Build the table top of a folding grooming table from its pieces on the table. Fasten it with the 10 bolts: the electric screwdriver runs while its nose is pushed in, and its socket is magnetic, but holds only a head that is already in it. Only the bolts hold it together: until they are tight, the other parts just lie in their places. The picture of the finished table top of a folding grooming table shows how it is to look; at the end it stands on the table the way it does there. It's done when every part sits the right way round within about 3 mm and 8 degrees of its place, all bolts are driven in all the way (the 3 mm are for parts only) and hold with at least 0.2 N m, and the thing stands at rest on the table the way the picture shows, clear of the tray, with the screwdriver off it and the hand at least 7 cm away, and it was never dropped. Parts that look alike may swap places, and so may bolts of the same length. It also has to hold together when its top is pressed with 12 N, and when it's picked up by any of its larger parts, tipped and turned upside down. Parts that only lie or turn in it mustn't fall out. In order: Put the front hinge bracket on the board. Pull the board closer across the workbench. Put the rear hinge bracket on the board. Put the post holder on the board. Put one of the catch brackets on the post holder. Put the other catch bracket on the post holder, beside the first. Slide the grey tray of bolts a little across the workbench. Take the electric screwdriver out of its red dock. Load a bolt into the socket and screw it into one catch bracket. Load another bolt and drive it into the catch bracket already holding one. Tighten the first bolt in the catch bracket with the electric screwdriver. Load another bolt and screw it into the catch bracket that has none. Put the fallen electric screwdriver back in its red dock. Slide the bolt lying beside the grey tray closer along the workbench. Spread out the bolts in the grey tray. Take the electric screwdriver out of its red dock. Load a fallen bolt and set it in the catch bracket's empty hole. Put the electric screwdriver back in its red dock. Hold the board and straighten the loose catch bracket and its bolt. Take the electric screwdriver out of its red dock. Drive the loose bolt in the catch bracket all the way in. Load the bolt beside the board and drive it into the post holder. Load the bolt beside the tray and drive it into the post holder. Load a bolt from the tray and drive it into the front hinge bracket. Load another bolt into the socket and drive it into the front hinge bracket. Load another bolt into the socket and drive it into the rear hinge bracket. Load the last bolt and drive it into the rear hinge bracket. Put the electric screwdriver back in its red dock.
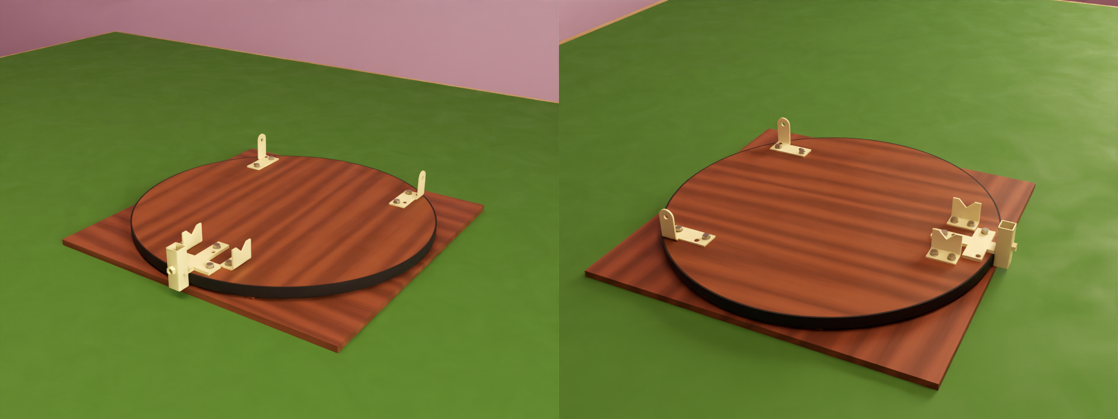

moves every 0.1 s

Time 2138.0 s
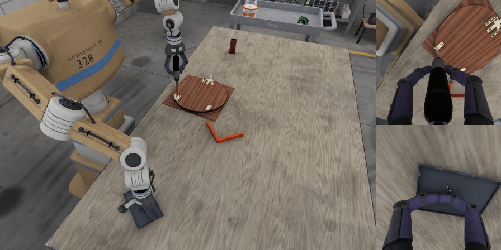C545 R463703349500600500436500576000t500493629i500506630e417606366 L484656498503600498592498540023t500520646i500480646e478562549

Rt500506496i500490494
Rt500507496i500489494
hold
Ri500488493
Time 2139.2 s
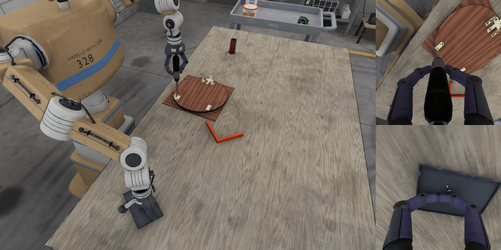C545 R463703349499600500436500576000t500493629i500506630e417606366 L484656498503600498592498540023t500520646i500480646e478562549

Rt500507496i500488493
Rt500505498i500492496
Rt500502499i500495498
hold
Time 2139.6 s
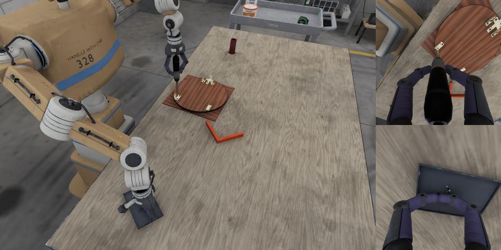C545 R463703349499600500436500576000t500493629i500506630e417606366 L484656498503600498592498540023t500520646i500480646e478562549

Rt500503498i500494497
Rt500504498i500493497
Ri500493496
Rt500505497i500492496
Ri500491495
Rt500506497i500490495
Rt500506496i500490494
Rt500507496i500489494
Ri500488493
Rt500508496
L499497500
R497498501 L499494494499499500500
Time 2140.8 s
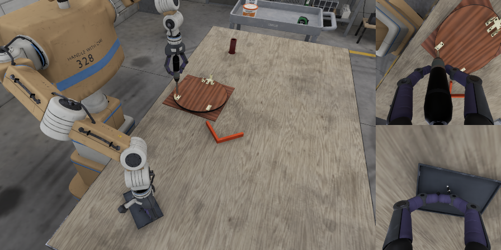C545 R463703349499600500436500576000t500493629i500506630e417606366 L484656498503600498592498540023t500520646i500480646e478562549

R497496501i500487492 L498490486
R498491503501501499500t500507495 L497485476500498500500e495491476
R499485506501503499500 L496480467500496499500
R499481512503506498500 L496476460500495499500
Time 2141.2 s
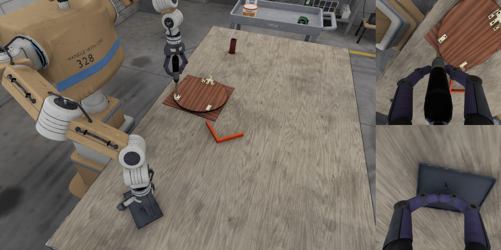C545 R463701350500600500437500577000t500493630i500506630e415603364 L484651490503600498591498542023t500520646i500480646e476559540

R500480520506509497500 L496476457499495500500
R501483528510513496500 L496476458499496500500
R502487533512517496500 L496478463499496499500
R502490537514520496500 L497481470499497499500
